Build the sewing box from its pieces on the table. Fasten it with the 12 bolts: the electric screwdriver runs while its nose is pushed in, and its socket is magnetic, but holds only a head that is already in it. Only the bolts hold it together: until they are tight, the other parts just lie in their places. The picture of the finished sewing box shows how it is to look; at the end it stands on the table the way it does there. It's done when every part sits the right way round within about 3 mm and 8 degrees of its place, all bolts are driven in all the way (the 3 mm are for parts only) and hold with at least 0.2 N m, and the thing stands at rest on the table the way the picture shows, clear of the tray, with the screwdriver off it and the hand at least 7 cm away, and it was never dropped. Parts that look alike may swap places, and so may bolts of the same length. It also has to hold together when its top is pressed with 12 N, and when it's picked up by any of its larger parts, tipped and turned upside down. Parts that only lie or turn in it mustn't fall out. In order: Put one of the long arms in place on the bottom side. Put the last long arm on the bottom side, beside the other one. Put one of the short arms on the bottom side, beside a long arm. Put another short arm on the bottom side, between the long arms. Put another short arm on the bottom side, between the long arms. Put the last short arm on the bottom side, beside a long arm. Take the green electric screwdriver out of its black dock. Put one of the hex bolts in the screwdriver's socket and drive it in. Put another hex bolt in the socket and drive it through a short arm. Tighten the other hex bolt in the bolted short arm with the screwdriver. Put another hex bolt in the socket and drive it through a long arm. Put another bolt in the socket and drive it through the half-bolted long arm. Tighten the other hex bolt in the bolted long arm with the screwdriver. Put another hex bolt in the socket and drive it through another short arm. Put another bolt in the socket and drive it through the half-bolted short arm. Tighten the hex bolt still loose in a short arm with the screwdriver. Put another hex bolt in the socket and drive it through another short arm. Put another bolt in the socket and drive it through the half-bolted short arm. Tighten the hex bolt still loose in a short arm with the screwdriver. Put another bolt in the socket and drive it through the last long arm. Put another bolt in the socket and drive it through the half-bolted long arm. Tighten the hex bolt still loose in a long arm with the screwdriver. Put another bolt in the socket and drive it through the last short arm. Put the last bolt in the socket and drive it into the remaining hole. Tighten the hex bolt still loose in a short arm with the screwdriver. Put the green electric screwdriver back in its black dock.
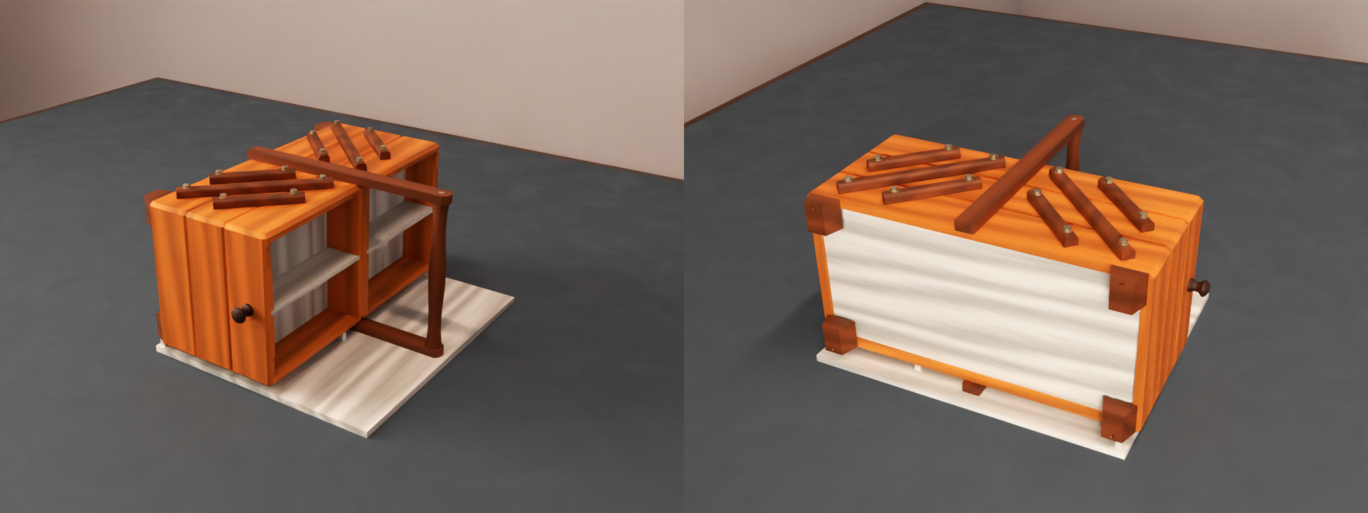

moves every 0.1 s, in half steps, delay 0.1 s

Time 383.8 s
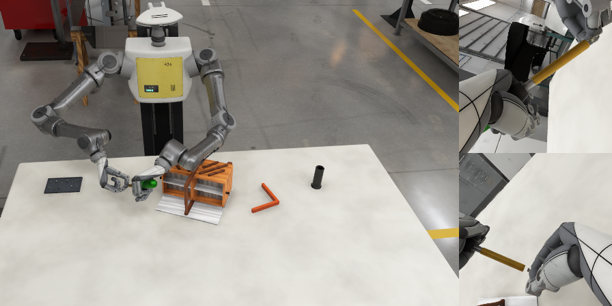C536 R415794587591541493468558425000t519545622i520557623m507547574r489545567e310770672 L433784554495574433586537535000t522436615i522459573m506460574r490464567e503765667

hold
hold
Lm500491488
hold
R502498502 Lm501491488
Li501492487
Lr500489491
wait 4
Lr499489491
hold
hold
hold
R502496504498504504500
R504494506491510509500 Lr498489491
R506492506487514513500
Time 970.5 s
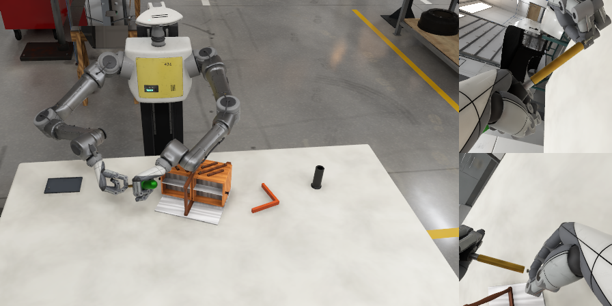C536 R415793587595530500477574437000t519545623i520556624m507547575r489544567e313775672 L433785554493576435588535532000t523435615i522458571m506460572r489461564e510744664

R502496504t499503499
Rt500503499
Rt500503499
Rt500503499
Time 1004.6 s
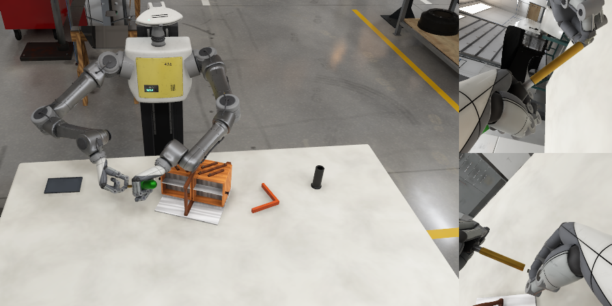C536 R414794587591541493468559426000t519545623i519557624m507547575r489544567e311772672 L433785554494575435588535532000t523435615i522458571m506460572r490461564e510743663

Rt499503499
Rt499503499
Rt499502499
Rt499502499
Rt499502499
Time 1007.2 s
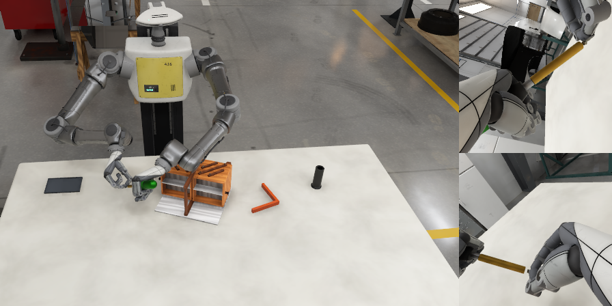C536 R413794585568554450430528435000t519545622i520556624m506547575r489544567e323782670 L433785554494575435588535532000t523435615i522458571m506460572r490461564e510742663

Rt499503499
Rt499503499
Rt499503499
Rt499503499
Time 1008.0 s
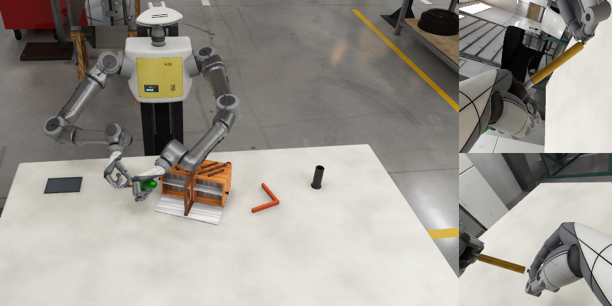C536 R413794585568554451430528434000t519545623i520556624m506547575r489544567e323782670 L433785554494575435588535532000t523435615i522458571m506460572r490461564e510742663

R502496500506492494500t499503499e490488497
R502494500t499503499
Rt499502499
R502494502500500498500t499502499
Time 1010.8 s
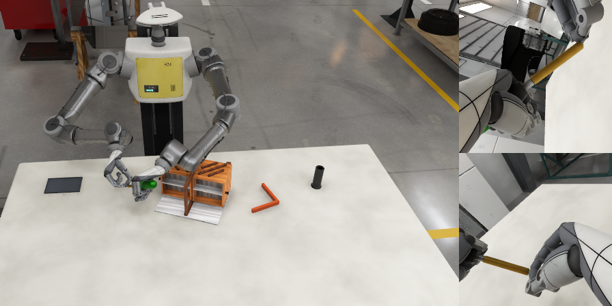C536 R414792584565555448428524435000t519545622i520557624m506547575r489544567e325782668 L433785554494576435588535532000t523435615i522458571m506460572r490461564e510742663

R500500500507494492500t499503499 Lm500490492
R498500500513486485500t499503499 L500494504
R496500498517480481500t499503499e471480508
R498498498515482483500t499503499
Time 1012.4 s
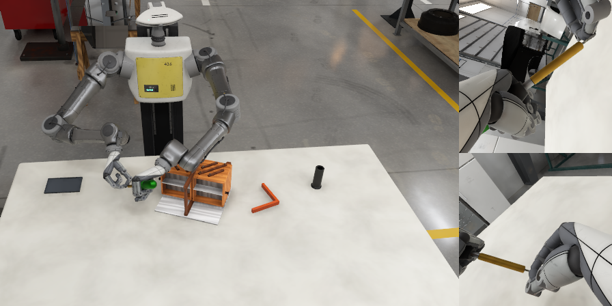C536 R413794585571553455433532433000t519545623i519557624m506547575r489544567e321781670 L433785554494575435588535532000t523435615i522458571m506460572r489461564e510742663

Rt499503499
Rt499503499
Rt499503499 Lm500490492
Rt499503499
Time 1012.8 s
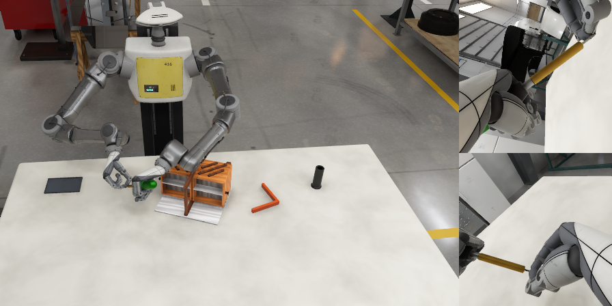C536 R413794585571553455433532433000t519545623i519557624m506547575r489544567e321781671 L433785554494575435588535532000t523435615i522458571m506460572r490461564e510742663

Rt499503499
Rt499503499
Rt499503499
Rt499503499
Rt499503499
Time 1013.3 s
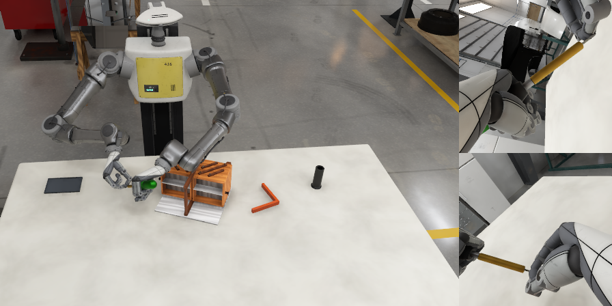C536 R413794585571553455433532433000t519545623i519556624m506547575r489544567e321781671 L433785554494575435588535532000t523435615i522458571m506460572r490461564e510742663

Rt499503499
Rt499503499 Li501493490
Rt499503499 Lm499490492
Rt499503499
Rt499503499
Rt499503498
Rt499503498
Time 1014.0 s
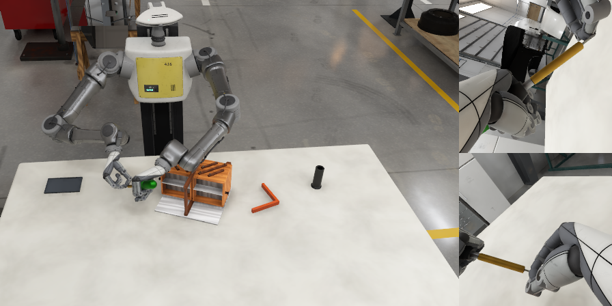C536 R413794585571553455433532433000t519545623i519556624m506547575r489544567e321781671 L433785554494575435588535532000t523435615i522458571m506460572r489461564e510742663

Rt499503499
Rt500502499 Lm500490492
hold
hold
hold
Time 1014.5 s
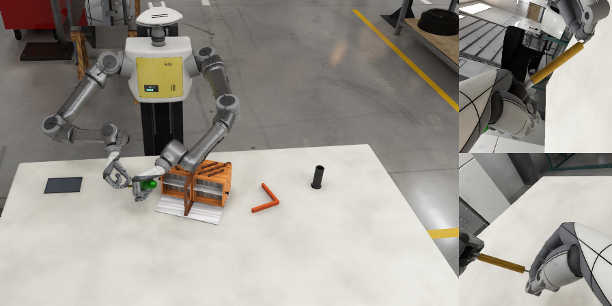C536 R413794585571553455433532433000t519546622i520556624m506547575r489544567e321781671 L433785554494575435588535532000t523435615i522458571m506460572r489461564e510743663

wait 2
R502498504
Rt500499500i500500499m500500502r500500501
R500500504t499496500i499504500r500500503 L504492502
R498502506t499494500i499506500m500500502r500500504 L508488499m501490492
R493504510t500497500i500502500m500500502 L514484495
R487502513500498502500t499496500i499504500m500500502 L520478495498502498500
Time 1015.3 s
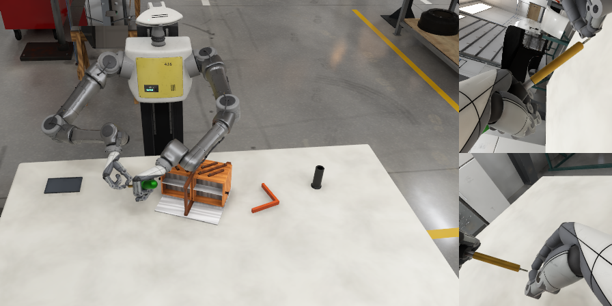C536 R412795586571554455433532433000t518541622i519560623m507547577r489544571e320782672 L435784553494575435588535531000t523435615i522458571m506460572r490461564e510743663

R477494519502492504500t499494500i499506500m500500502e469480510 L528470504494504496500
R460478525503484508500t499491500i499509500m500500502 L542462525489508491500
R444464532505476514500t498489500i498510500m500500502 L557456544485512487500m500490492
R431454538507470516500t498489500i498511500 L571452553481514485500
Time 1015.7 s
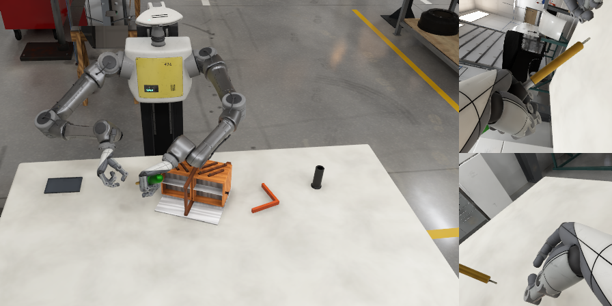C536 R402791593572560466441529425012t516531622i518571623m507547580r489544571e308774676 L445775558495569428593530522000t523435615i522458571m506460572r490461564e521739667

R425450539507468518500t499490500i499510500e413398538 L577450555479516483500
R425452541505468518500 L575452555479518483500
R425452541505466518500 L575454555479518485500
R427452541505466520500 L575454555477518486500m499490492
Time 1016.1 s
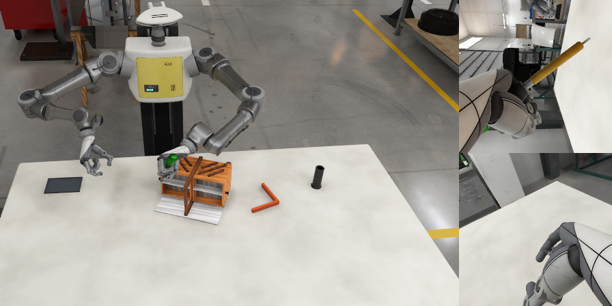C536 R387783601570569483454525415023t515523622i517579623m507547580r489544571e291752686 L459765567493558419597522507000t523435615i522458571m506460572r490461564e540738677

R427450539503468520500 L575454555477518486500
R427450541501466520500 L577458555477518486500
R427450543501466518500 L579464555475518486500
R427452543499468518500 L581470555473518488500
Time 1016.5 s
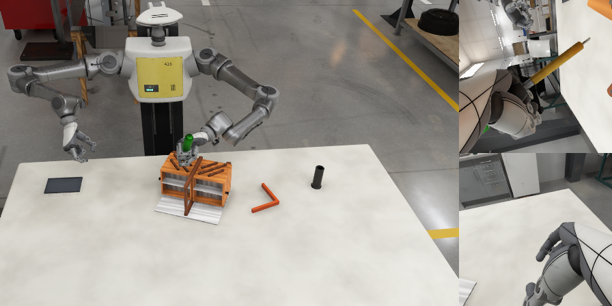C536 R370773610561579500473521406024t515523622i517579623m507547580r489544571e281729700 L475755578487542410599511491000t523435615i522458571m506460572r489461564e555745691

R427450541497468520500 L583474556473518490500
R427450541497468520500 L584480558473518490500
R427452541497468518500 L583488556473518490500e526572566
R431456540495470518500 L579500553472518492500
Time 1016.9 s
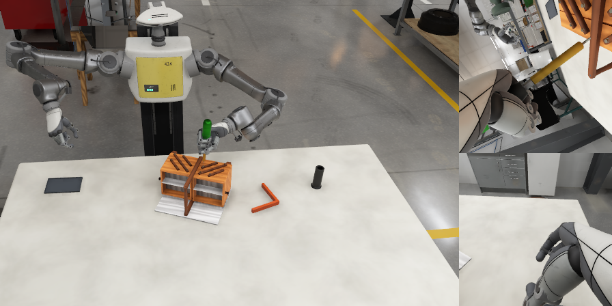C536 R353763619549587510494515401024t515523622i517579623m507547580r489544571e279710716 L492749590477524406597499476000t523435615i522458571m506460572r489461564e564759707

R440462532495474516500 L571512547474516494500
R463474522497482510500 L550520531482510497500
R481486511500492504500 L527522518490506497500i500492490m500490492
L510516507
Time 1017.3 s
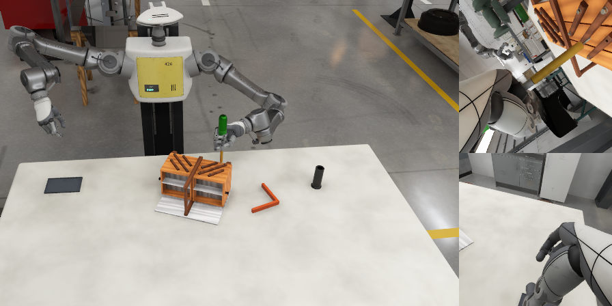C536 R344758624540591513506512401024t515523622i517579623m507547580r489544571e280702723 L503753598469510405594491468000t523435615i522458571m506460572r489461564e565770717

R496498502 L502508502
R498498504500498500500 L500500502
hold
hold
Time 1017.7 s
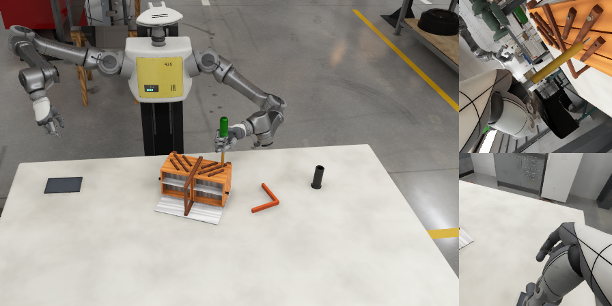C536 R344758624540591514507512401024t515523622i517579623m507547580r489544571e280701723 L503753598469510405594491468000t523435615i522458571m506460572r489461564e565771717

hold
hold
Li501492490m501490493
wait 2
Lm500490492
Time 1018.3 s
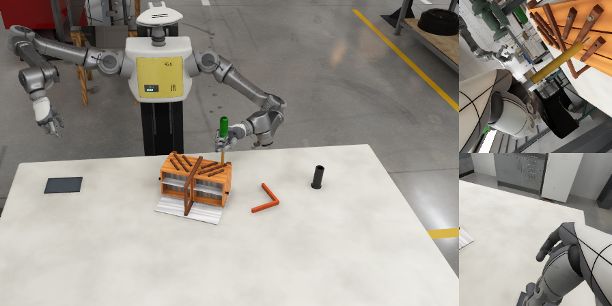C536 R344758624540591514506512401024t515523622i517579623m507547580r489544571e280701723 L503753598469510405594491468000t523435615i522458571m506460572r490461564e565771717

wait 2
Lr499493493
hold
L500498498
L498500494
L499500492
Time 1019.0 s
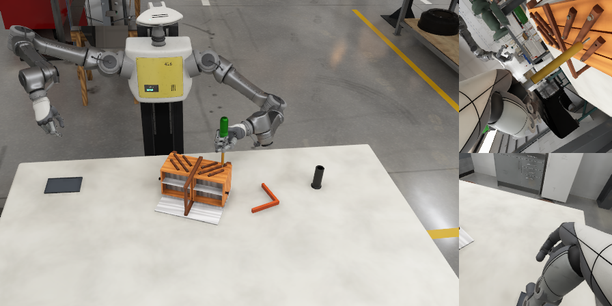C536 R344758624540591514506512401024t515523622i517579623m507547580r489544571e280701723 L502754597469510405594491468000t523435615i522458571m506460572r489461564e565771716

L499500490
L497498492m499490492r499492494
L498500494
L500502498
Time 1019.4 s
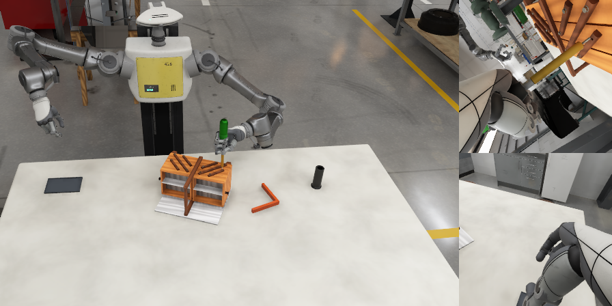C536 R344758624540591514506512401024t515523622i517579623m507547580r489544571e280701723 L502754595469510405594491468000t523435615i522458571m506460572r489461564e563772714

L500502502
L502500504
L504500504
L500498504
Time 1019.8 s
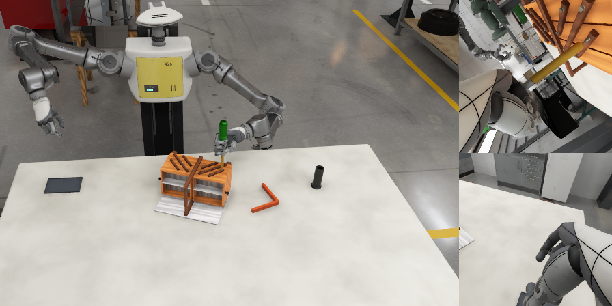C536 R344758624540591514506512401024t515523622i517579623m507547580r489544571e280701723 L502755594469510405594491468000t523435615i522458571m506460572r489461564e563772714

L496498506
L498496504
L504496498m500490492
L502496498
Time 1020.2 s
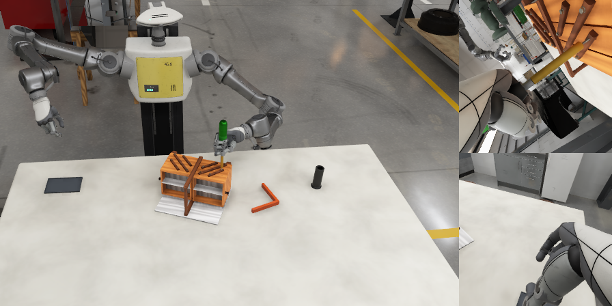C536 R344758624540591514506512401024t515523622i517579623m507547580r489544571e280701723 L502755594469510405594491468000t523435615i522458571m506460572r489461564e563772714

L494498500
L496498500
L504496498
L504496500
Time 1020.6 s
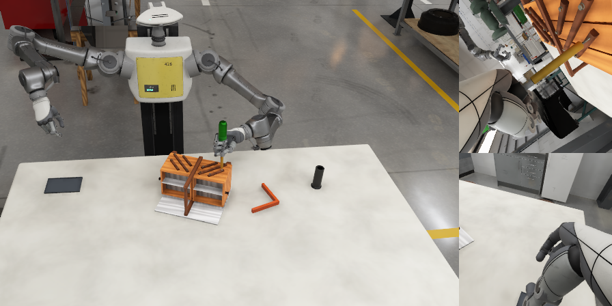C536 R344758624540591514507512401024t515523622i517579623m507547580r489544571e280701723 L502755593469510405594491468000t523435615i522458571m506460572r489461564e563772714

L498498502
L498498506
L499498508
L502498506
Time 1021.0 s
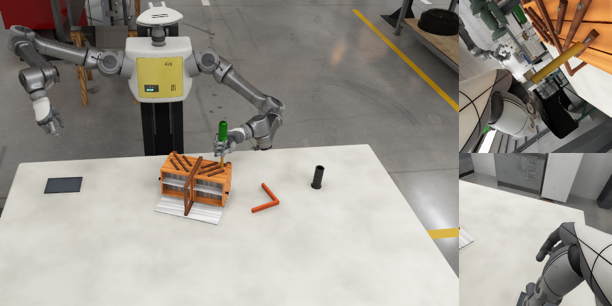C536 R344758624540591514507512401024t515523622i517579623m507547580r489544571e280701723 L502755594469511405594491468000t523435615i522458571m506460572r489461564e563772714

hold
hold
Lm501490492
hold
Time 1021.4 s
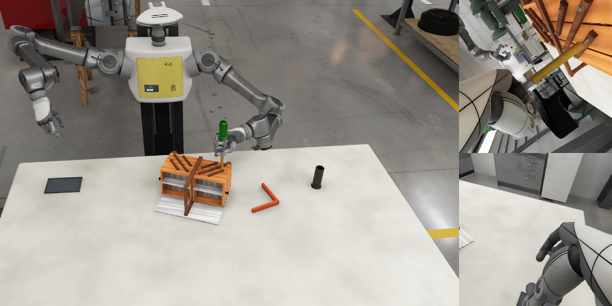C536 R344758624540591514506512401024t515523622i517579623m507547580r489544571e280701723 L502755594469510405594491468000t523435615i522458571m506460572r489461564e563772714

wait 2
Lr500492494
L502498502m500490492
L502500500
L502502500
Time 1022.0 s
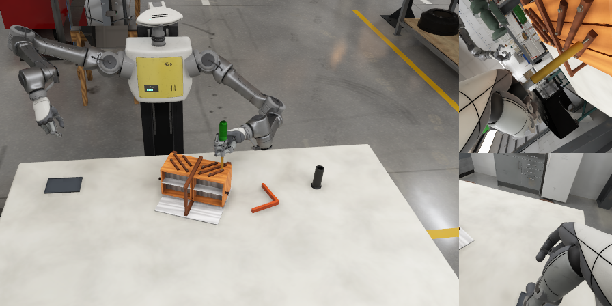C536 R344758624540591514506512401024t515523622i517579623m507547580r489544571e280701723 L502756594469510405594491468000t523435615i522458571m506460572r490461564e563772714

L502502500m499490492r499492494
hold
L500500502
L500500504
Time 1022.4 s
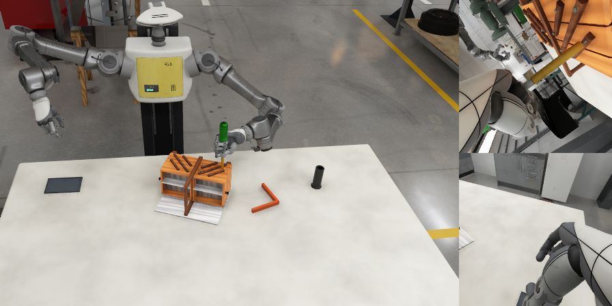C536 R344758624540591514506512401024t515523622i517579623m507547580r489544571e280701723 L502757593469510405594491468000t523435615i522458571m506460572r490461564e563773714

L498500506
L498498506
hold
L500498502
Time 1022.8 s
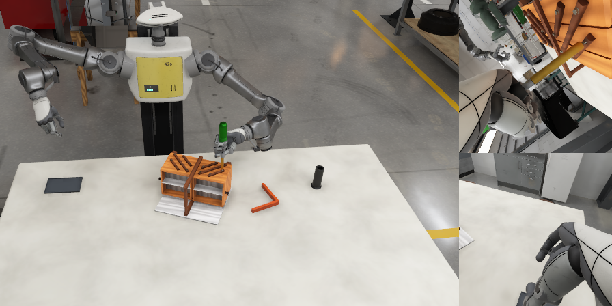C536 R344758624540591514506512401024t515523622i517579623m507547580r489544571e280701723 L502757594469511405594491468000t523435615i522458571m506460572r490461564e563773714

L502500500
L502500498
L502500496
Lm500490492
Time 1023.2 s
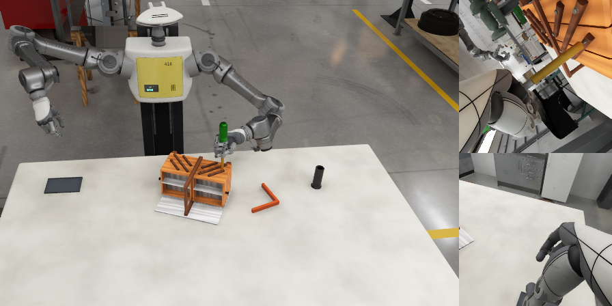C536 R344758624540591514506512401024t515523622i517579623m507547580r489544571e280701723 L502757593469511406594491468000t523435615i522458571m506460572r490461564e562772713

L504500500r499492494
L502500502
L500498506
hold
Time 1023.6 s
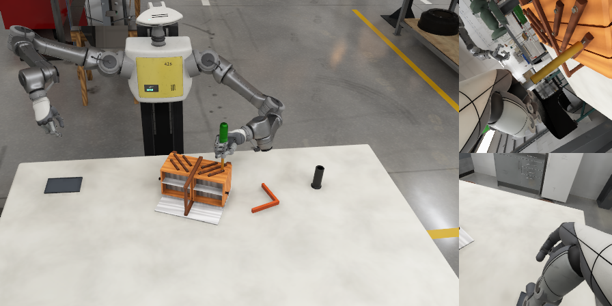C536 R344758624540591514506512401024t515523622i517579623m507547580r489544571e280702723 L502757593469512406594492468000t523435615i522458571m506460572r490461564e563772714

hold
hold
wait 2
Lm501490492
hold
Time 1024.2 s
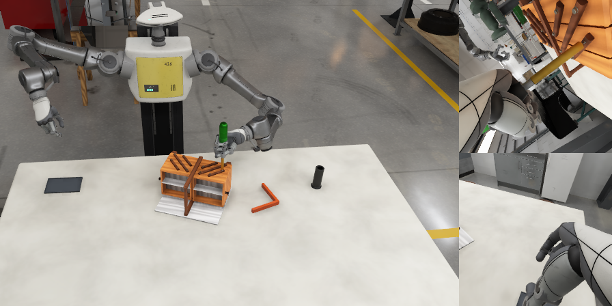C536 R344758624540591514506512401024t515523622i517579623m507547580r489544571e280701723 L502757593469511406594491468000t523435615i522458571m506460572r490461564e563773714

hold
hold
hold
hold
Lm500490492
hold
hold
hold
hold
Lm499490492
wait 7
Lm500490492
hold
hold
hold
hold
Lm501490492
hold
hold
hold
hold
hold
hold
Lm500490492
hold
hold
L502500502
L502502502
L500504502m499490492
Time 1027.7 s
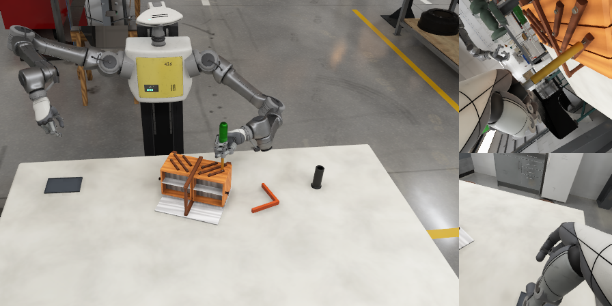C536 R344758624540591514506512401024t515523622i517579623m507547580r489544571e280701723 L502757593469511406594491468000t523435615i522458571m506460572r490461564e563773714

L500506502
L500506502
L500506500
hold
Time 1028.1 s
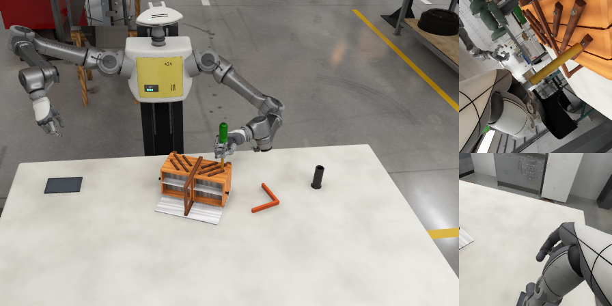C536 R344758624540591514507512401024t515523622i517579623m507547580r489544571e280702723 L502758593469512406594491468000t523435615i522458571m505460572r489461564e562773714

hold
Lr499493493
Lm500490492
hold
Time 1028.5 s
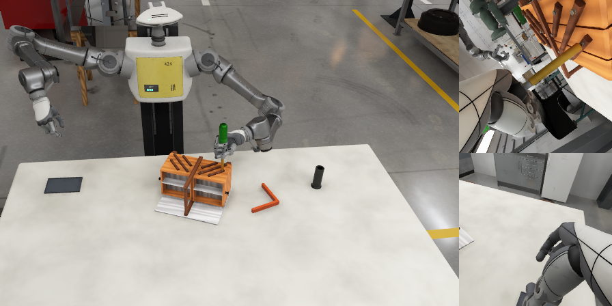C536 R344758624540591514507512401024t515523622i517579623m507547580r489544571e280702723 L502758593469512406594491468000t523435615i522458571m505460572r489461564e562773713

hold
L500504504m501490493
L500504502
hold
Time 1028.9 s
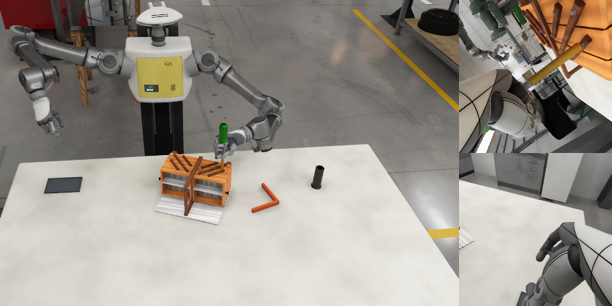C536 R344758624540591514507512401024t515523622i517579623m507547580r489544571e280702723 L502758593469512406594491468000t523435615i522458571m506460572r489461564e562773714

hold
hold
L500504502
hold
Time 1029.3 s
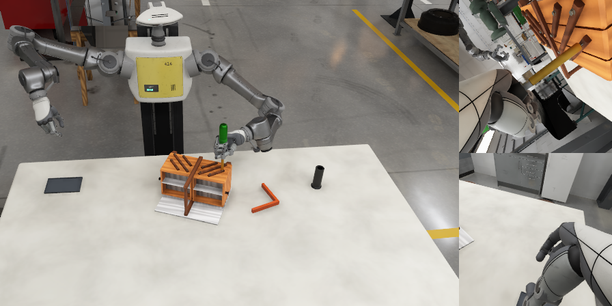C536 R344758624540591514507512401024t515523622i517579623m507547580r489544571e280702723 L502758593469512406594491468000t523435615i522458571m506460572r489461564e562773714

L500504504m500490492r500492494
hold
L500504502i501492491
hold
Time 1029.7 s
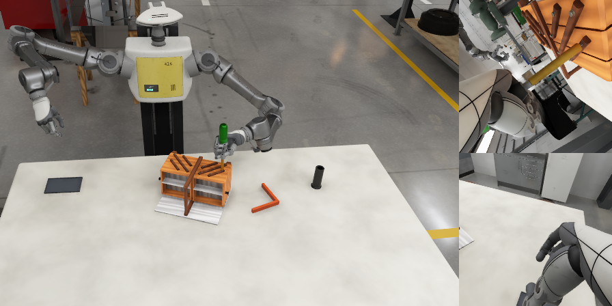C536 R344758624540591514507512401024t515523622i517579623m507547580r489544571e280702723 L502758593469512406594491468000t523435615i522458571m506460572r490461564e562773714

L500504502
hold
L500504502
Lr499492494
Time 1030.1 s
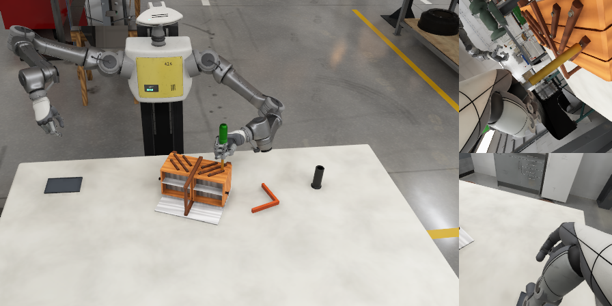C536 R344758624540591514506512401024t515523622i517579623m507547580r489544571e280702723 L502758593469512406594491468000t523435615i522458571m506460572r490461564e562773714

L500504502m499490492
hold
L500504500
hold
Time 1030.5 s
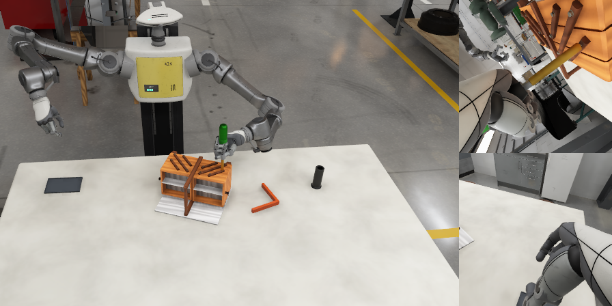C536 R344758624540591514506512401024t515523622i517579623m507547580r489544571e280702723 L502759593469512406594491468000t523435615i522458571m505460572r490461564e562773714

hold
hold
Lm500490492
L500504502
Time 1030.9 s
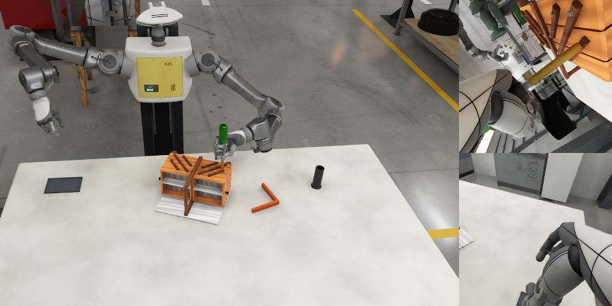C536 R344758624540591514507512401024t515523622i517579623m507547580r489544571e280702723 L502759593469512406594492468000t523435615i522458571m505460572r490461564e562773714

hold
Li500492490
L502502502
hold
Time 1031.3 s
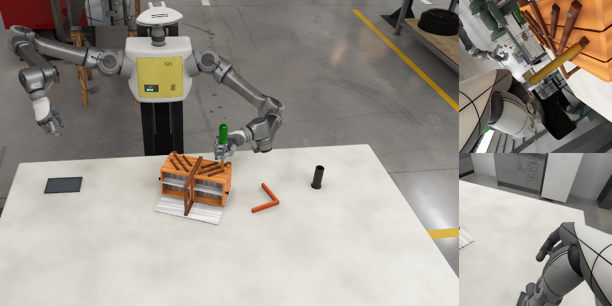C536 R344758624540591514507512401024t515523622i517579623m507547580r489544571e280702723 L502759593469512406594491468000t523435615i522458571m506460572r490461564e562773714

Lm501490492
L500504504
hold
hold
